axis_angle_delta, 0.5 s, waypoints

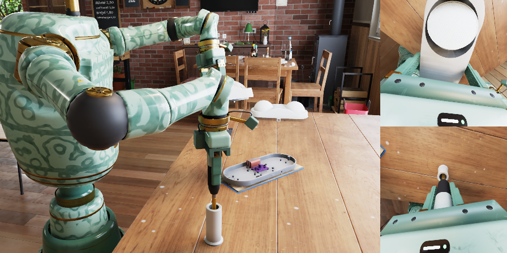R 439 -281 184, 0 0 -100, 14 -99 0, 30. L 471 63 319, 10 -25 -96, 39 -88 27, 103. Base. Camera 374 -967 542, 2 95 -32, 100 -2 -2

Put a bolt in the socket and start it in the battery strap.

right position: -0.1 0.1 7.5; rotation: -0.93 0.36 0.10 0.1; gripper: 0.0
left position: 0.1 0.5 -0.4; rotation: 0.01 0.02 1.00 1.3; gripper: 9.3
